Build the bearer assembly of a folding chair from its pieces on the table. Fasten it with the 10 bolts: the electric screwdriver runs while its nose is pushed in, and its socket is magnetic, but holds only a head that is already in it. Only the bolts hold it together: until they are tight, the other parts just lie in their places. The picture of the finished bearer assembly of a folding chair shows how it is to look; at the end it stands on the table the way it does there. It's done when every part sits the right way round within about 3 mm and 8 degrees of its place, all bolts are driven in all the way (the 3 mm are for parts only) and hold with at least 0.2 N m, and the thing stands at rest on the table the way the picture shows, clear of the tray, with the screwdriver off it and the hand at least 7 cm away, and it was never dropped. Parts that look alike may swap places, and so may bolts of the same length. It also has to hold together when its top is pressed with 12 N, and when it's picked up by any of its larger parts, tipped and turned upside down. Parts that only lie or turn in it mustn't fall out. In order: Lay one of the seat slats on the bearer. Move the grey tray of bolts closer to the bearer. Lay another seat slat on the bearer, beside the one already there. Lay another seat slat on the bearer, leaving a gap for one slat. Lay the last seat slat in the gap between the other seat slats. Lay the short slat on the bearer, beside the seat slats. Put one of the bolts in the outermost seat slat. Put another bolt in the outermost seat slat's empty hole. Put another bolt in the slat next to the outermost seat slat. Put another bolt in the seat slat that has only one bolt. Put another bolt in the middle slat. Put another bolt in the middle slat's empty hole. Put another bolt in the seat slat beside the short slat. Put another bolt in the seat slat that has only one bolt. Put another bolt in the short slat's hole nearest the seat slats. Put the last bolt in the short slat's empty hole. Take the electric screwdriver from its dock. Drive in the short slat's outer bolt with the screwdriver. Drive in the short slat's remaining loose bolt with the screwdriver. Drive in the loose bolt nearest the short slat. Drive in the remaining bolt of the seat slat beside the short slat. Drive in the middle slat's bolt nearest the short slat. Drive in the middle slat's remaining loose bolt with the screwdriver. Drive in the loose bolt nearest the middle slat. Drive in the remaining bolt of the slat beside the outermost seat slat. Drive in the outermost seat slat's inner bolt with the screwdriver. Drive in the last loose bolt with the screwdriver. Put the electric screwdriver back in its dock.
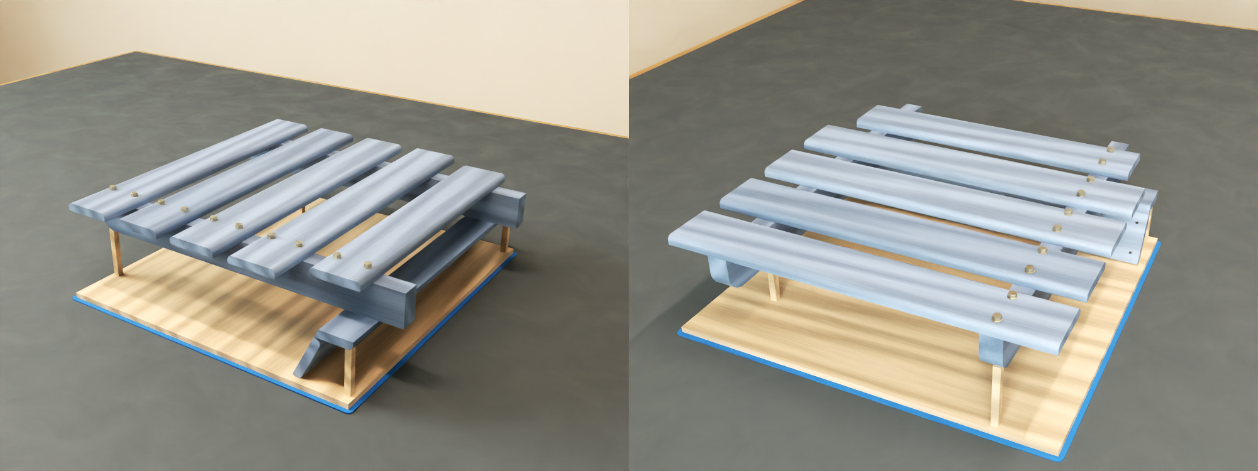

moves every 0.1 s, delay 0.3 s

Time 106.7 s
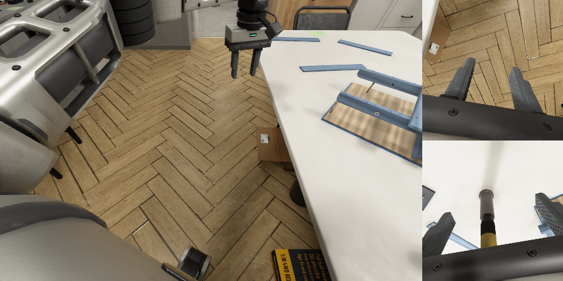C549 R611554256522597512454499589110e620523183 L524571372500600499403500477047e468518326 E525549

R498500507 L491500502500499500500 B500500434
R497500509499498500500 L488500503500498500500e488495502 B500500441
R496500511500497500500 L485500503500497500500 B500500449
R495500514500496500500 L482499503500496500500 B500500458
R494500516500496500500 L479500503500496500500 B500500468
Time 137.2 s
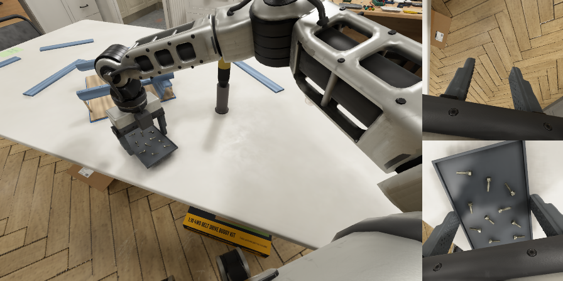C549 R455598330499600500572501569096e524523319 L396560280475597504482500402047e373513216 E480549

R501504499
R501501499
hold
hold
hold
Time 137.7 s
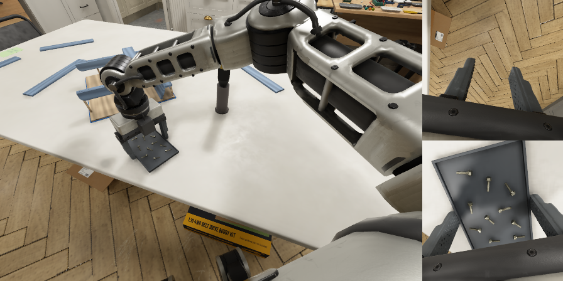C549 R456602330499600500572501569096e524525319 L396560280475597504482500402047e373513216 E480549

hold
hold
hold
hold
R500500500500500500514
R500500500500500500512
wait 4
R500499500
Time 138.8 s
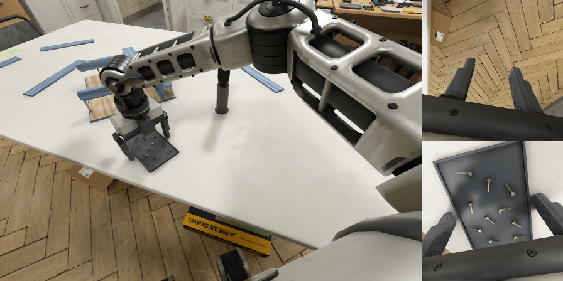C549 R456602330499600500572501569108e524525319 L396560280475597504482500402047e373513216 E480549

R500495500
R500488501
R501481500
R501476500
R500479500
R500486500
R500493499
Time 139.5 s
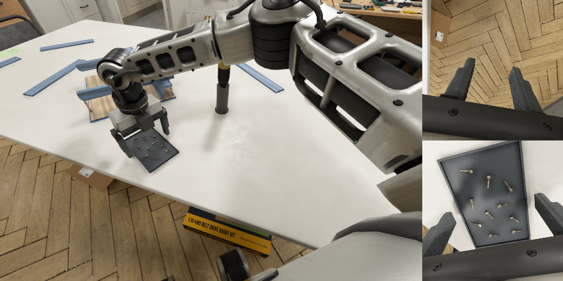C549 R456597330499600500572501569108e525523319 L396560280475597504482500402047e373513216 E480549

hold
hold
hold
hold
hold
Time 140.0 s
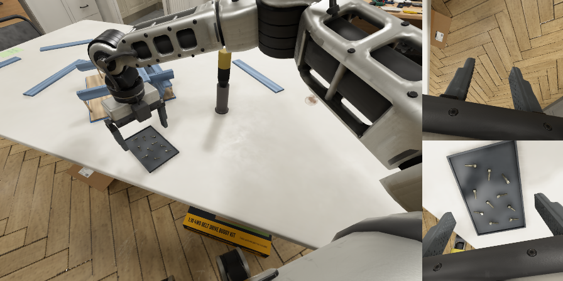C549 R456591330499600500572501569108e526519319 L396560280475597504482500402047e373513216 E480549

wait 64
R500494501
R500484501501500501500
R500472501502501502500
R500461501502502502500
R500452502502501502500
R500449501502501502500e506472493
R501448500502501502500
R502448501502502501500
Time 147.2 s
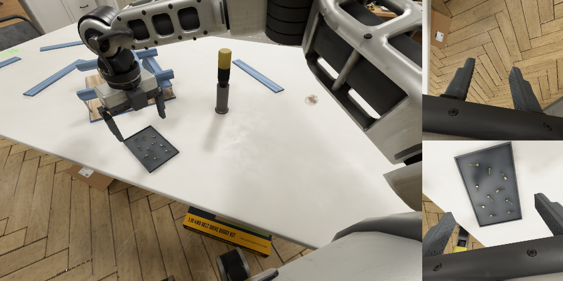C549 R456577330497600502573501568108e529511318 L396560280475597504482500402047e373513216 E480549

R506450505502502502500
R512454510502502502500
R522463517503502503500
R532474523503502503500
R539486528503502502496
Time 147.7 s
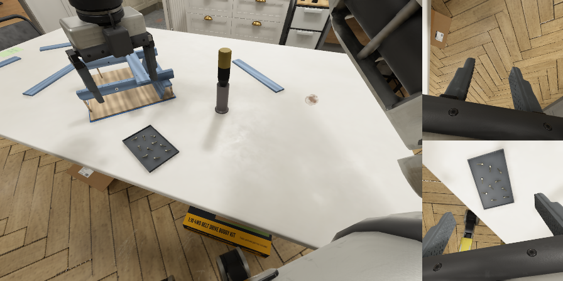C549 R457552331494600506575501567108e531499315 L396560280475597504482500402047e373513216 E480549

R541495529503502502500
R542499529503501502500
R543498529503501502500
R543498529503502502497e536503498
R543500528502502502500
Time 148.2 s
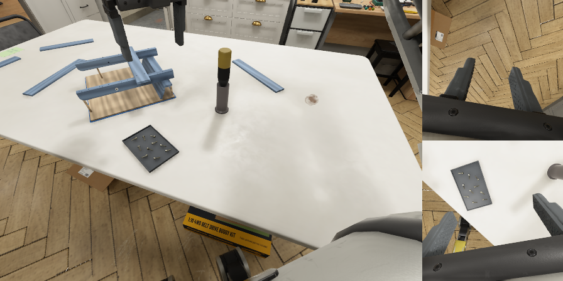C549 R474540343489599512577501564104e548496316 L396560280475597504482500402047e373513216 E480549

R543500529502502502500
R542500529503502502500
R542501529503502502497
R543501529503502502500
R544501530503502502500
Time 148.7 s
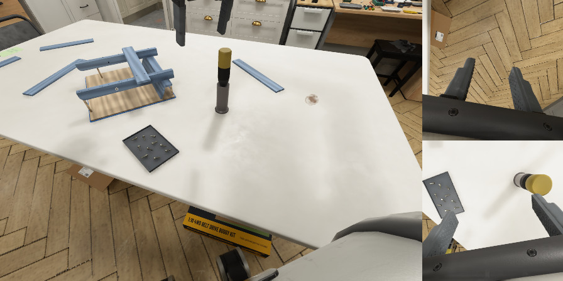C549 R499539360485597518579501561101e570500315 L396560280475597504482500402047e373513216 E480549

R544500530503502502500
R543499529503502502497e517505495
R542499529503502502500
R542499529504502502500
R542500530504502502500
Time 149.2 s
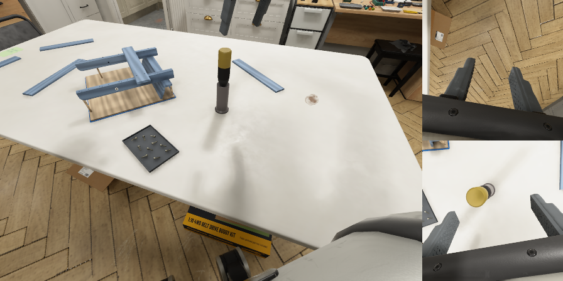C549 R520539374482596523581501559098e580504313 L396560280475597504482500402047e373513216 E480549

R542499530503502502497
R543499528503502502500
R542503527503502501500
R539508526504502502500
R531517523504502502500
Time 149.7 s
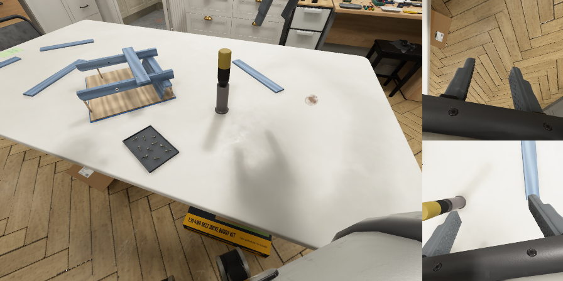C549 R543539390479593529583501556092e585508312 L396560280475597504482500402047e373513216 E480549

R523526518504502502500
R515532512503502501503
R509534506502501501500
R504534503502501501500
R501533502502501501500
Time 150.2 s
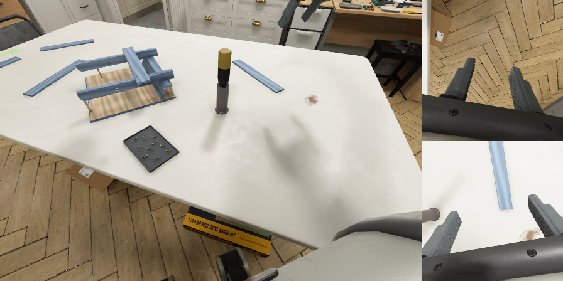C549 R561546402477591536584501554092e585513313 L396560280475597504482500402047e373513216 E480549

R500533501502501501503
R499533500502501501495
R499534501502501501500e506510497
R499534501502501501500
R500534501502501501500
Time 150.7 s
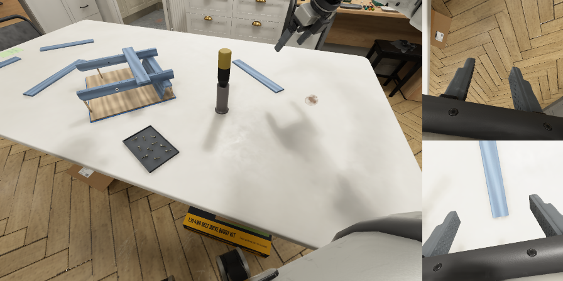C549 R564566404476589540586500552090e591523312 L396560280475597504482500402047e373513216 E480549

R501534501501501501500
R500530501501501501500
R499525501502501501500
R500517500
R501508500
